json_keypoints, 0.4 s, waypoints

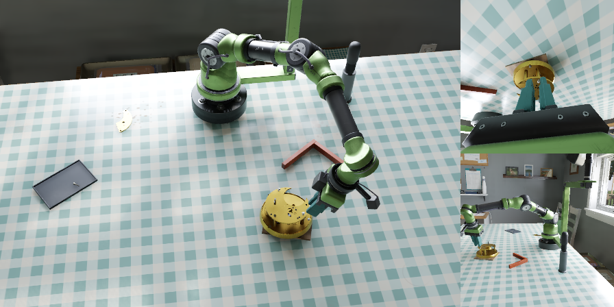R 481 186 861, -14 -33 -93, 92 -40 0, 15. Camera 1229 -98 1974, -64 7 -76, 11 99 0
{"arm": {"points": [498.0, 224.9, 973.3, 465.2, 192.5, 861.2, 496.9, 178.8, 861.2]}}

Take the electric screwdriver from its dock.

{"arm": {"points": [497.9, 225.0, 973.2, 465.6, 192.4, 861.1, 496.4, 179.1, 861.1]}}
